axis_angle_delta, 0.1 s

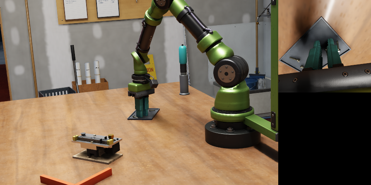R 197 -374 18, 2 -3 -100, 87 49 1, 16. Camera 561 1185 455, -22 -95 -22, -97 24 -7

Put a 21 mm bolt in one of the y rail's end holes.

position: 0.0 0.0 -0.3; rotation: 0.37 -0.56 0.75 0.1
